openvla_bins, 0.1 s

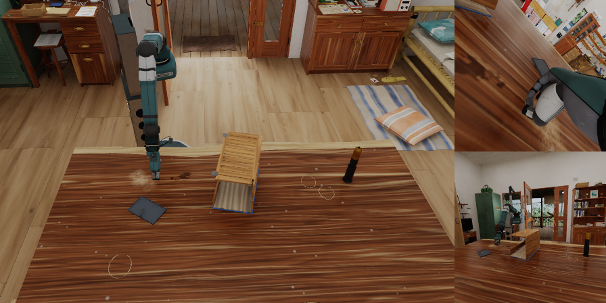R -334 128 1703, -1 76 65, 8 64 -76, 0, tips 17 38 106, 19 51 108, 6 44 72. Base. Camera 1282, 1 -73 -69

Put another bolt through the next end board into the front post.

128 130 130 128 128 128 0 128 128 128 128 128 128 128 128 128 128 128 128
